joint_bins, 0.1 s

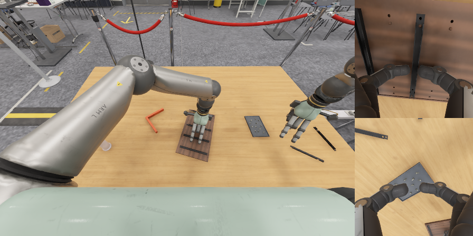R joints 130 77 -137 94 -81 8 -46, 445 -550 131, 0 0 -100, -86 50 0, 16, tips 0 -18 129, 23 103 129, 0 16 131, -23 101 131. L joints 94 -17 -121 66 -61 19 -21, 491 -130 9, -5 0 -100, 95 -29 -5, 11, tips 0 15 128, 23 -100 131, 0 -13 130, -23 -100 131. Torso joints 679. Base. Head 0 55. Camera 127 -4 635, 57 0 -82, 0 -100 0

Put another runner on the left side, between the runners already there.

128 128 128 128 128 128 128 33 128 128 128 128 128 128 128 128 128 128 128 128 129 128 129 129 127 128 128 25 128 128 128 128 128 128 128 127 128 128 128 128 128 128 128 128 128 128
